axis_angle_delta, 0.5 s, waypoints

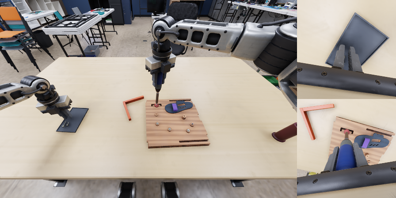R 505 -46 948, 2 1 -100, 50 -86 0, 32. L 430 421 787, 0 0 -100, 26 -96 0, 11. Base. Head 0 47. Camera 120 0 1248, 68 0 -73, 0 -100 0

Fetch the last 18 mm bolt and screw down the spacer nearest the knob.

right position: -0.1 0.0 0.0; rotation: 0.69 0.72 -0.06 0.1; gripper: 2.1
left position: 0.0 -0.1 -0.9; rotation: 0.16 -0.98 -0.09 0.1
base: 0.0 0.0 0.0
